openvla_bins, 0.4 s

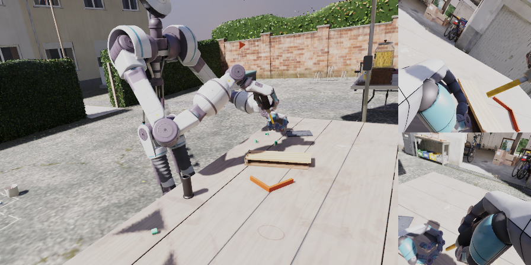R 356 -135 1368, 32 75 58, 88 -1 -48, 26, tips 22 35 152, 33 81 154, 9 82 153. L 423 -11 1460, -44 66 -61, -85 -8 53, 0, tips 24 -50 132, 28 -66 135, 9 -55 84. Base. Camera 1352, -11 -95 -31

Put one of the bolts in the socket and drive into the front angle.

129 129 129 128 128 129 23 128 128 128 128 128 128 128 128 128 125 128 126 127 126 131 0 128 128 128 128 128 128 128 128 128 128 128 128
